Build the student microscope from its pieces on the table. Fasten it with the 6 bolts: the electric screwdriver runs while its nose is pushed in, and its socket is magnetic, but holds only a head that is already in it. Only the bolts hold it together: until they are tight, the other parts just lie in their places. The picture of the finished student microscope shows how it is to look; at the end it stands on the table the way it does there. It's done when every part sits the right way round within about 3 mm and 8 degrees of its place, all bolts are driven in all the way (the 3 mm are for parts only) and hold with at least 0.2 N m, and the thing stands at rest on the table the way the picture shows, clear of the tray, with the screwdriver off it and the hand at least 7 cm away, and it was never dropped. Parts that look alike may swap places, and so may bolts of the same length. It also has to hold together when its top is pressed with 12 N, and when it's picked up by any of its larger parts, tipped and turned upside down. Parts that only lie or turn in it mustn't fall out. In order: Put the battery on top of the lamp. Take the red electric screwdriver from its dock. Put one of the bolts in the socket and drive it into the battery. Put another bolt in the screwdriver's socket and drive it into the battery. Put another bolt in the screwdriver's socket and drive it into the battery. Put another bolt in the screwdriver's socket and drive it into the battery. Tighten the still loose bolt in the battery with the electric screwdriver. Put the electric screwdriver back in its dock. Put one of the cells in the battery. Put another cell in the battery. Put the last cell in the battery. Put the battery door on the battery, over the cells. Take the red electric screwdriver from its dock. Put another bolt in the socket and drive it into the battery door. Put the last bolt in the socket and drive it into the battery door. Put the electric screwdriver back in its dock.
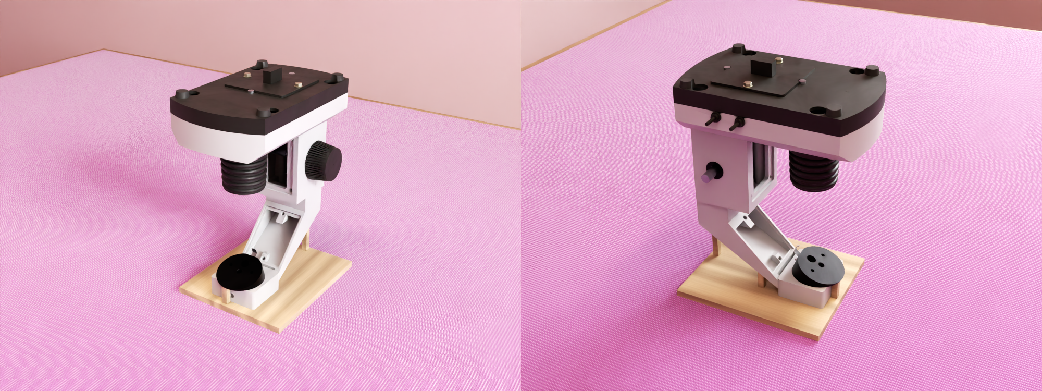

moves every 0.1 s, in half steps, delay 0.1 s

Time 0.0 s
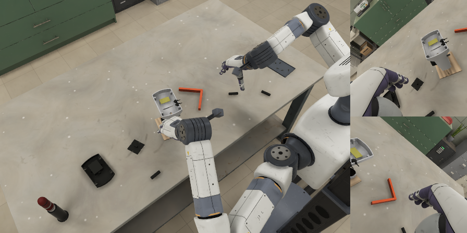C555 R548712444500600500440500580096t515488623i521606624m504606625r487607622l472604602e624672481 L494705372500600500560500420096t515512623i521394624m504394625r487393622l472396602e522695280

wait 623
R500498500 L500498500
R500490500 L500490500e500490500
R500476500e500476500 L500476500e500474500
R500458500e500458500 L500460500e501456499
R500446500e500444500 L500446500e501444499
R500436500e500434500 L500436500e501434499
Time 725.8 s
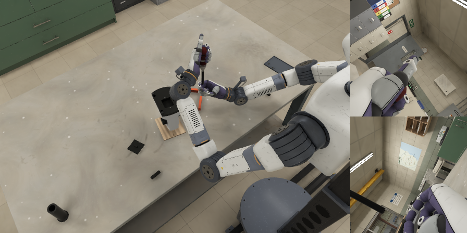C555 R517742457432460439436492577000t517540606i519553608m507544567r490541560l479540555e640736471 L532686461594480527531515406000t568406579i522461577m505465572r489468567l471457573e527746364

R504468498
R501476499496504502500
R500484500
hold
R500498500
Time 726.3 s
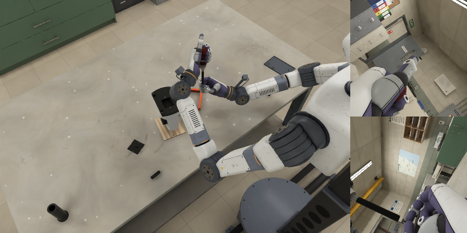C555 R517736457430457443439494579000t517540606i519553608m507544567r490541560l479540555e642737470 L532686461594480527531515406000t568406579i522461577m505465572r489468567l471457573e527746364

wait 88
R501498501
R501494501
R503492500497500500500
R503494500
R501496499
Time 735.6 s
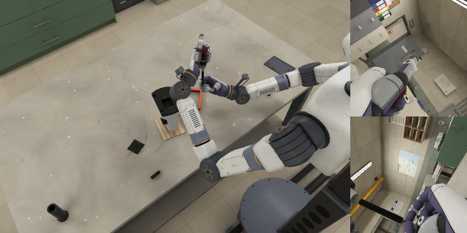C555 R518735457430456444439495579000t517540606i519553608m507544567r490541560l479540555e643737470 L532686461594480527531515406000t568406579i522461577m505465572r489468567l471457573e527746364

hold
R497498497500500497500
R497498497
R499498499501500496500
R500498500503500494500
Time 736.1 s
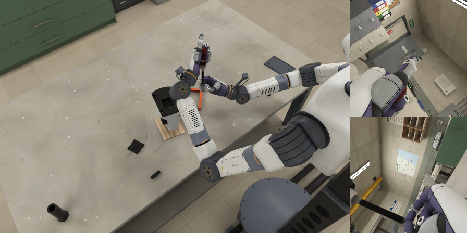C555 R517734457429457444439496579000t517540606i519553608m507544567r490541560l479540555e643737470 L532686461594480527531515406000t568406579i522461577m505465572r489468567l471457573e527746364

R501498501502500491500t500502499
R503498500501500490500
R504498501502500489500
R503498500502500489500 Lm500498494r500498495
R503500500502500491500
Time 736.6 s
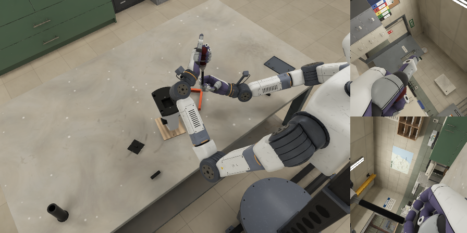C555 R518734457426464443439500579000t517540606i519553608m507544567r490541560l479540555e646737471 L532686461594480528531515406000t568406579i522461577m505465572r489468567l471457573e527746364

R501504499
R501510501
R500514500
R500524500
R501536499
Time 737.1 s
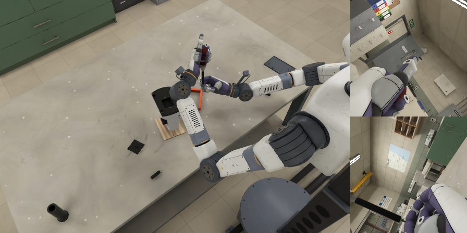C555 R518737457425466443439501579000t517541605i519552607m507544567r490541560l479540555e647738471 L532686461594480528531515406000t568406579i522461577m505465572r489468567l471457573e527746364

R503544500t501501500
R501544501
R500530500
hold
hold
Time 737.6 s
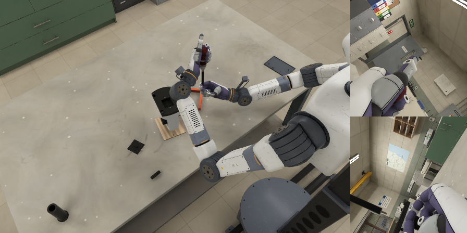C555 R518745457425466443439500579000t518541606i519552607m507544567r490541560l479540555e645738470 L532686461594480527531515406000t568406579i522461577m505465572r489468567l471457573e527746364

hold
hold
hold
hold
hold
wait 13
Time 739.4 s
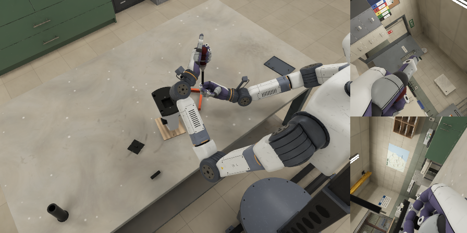C555 R518745457425466443439501579000t518541606i519552607m507544567r490541560l479540555e645738470 L532686461594480527531515406000t568406579i522461577m505465572r489468567l471457573e527746364

hold
hold
hold
hold
hold
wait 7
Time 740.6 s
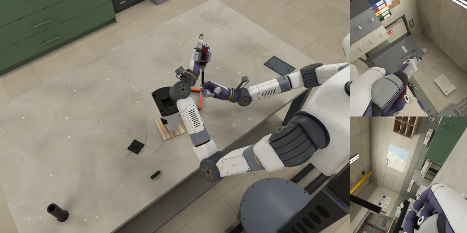C555 R518745457425466443439501579000t518541606i519552607m507544567r490541560l479540555e645738470 L532686461594480527531515406000t568406579i522461577m505465572r489468567l471457573e527746364

hold
hold
hold
hold
hold
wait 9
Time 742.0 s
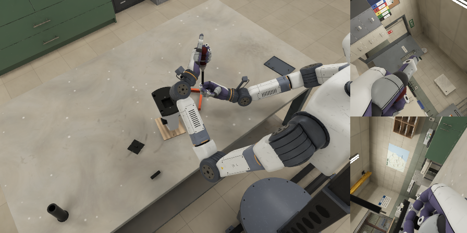C555 R518745457425466443439501579000t518541606i519552607m507544567r490541560l479540555e645738470 L532686461594480527531515406000t568406579i522461577m505465572r489468567l471457573e527746364

hold
hold
hold
hold
hold
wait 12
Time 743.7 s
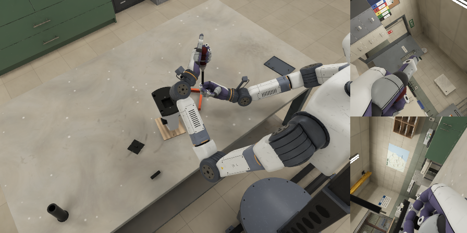C555 R518745457425466443439501579000t518541606i519552607m507544567r490541560l479540555e645738470 L532686461594480527531515406000t568406579i522461577m505465572r489468567l471457573e527746364

hold
hold
hold
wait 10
R500502500501498499500 L499498499
R501506499501496490500 L490492491
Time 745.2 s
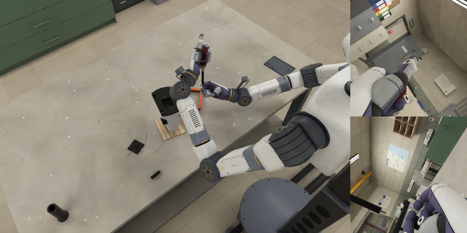C555 R518745457425466443439501579000t518541606i519552607m507544567r490541560l479540555e645738470 L532686461594480527531515406000t568406579i522461577m505465572r489468567l471457573e527746364

R501512496502492483500 L478484480
R501510490503488473500 L457484461500500503500
R499506483503484467500 L441490446
R499498480504482463500 L423500433
R500492476504480463500 L416508429
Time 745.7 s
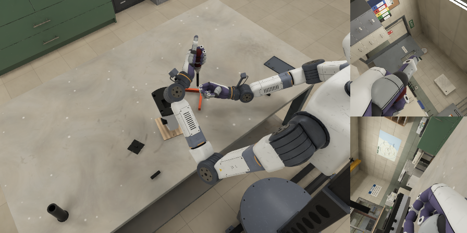C555 R518748455426481436433512574000t518541606i519552607m507544567r490541560l479540555e648734475 L523684453594480528531515406000t568406579i522461577m505465572r489468567l471457573e523744358

R500486473505480462500 L419516432500500503500
R503484470504480463500 L429522441
R504482471504482463500e504510493 L450526460
R504480474507482463500 L472528477
R503480479507482463500 L491520492
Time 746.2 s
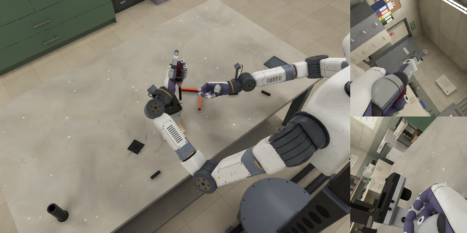C555 R519745448434505425429531563000t518541606i519552607m507544567r490541560l479540555e649733477 L506688439594481528531515406000t568406579i522461577m505465572r489468566l471457573e520742352

R502482483507482463500 L499508499
R501488487505484467500
R501492493504486474500
R500498497503490484500
hold
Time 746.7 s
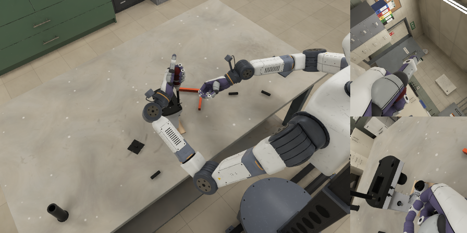C555 R520743444448524418432547556000t518541606i519552607m507544567r490541560l479540555e643724482 L506690439594481528531515406000t568406579i522461577m505465572r489468566l471457573e520743351

hold
hold
hold
hold
hold
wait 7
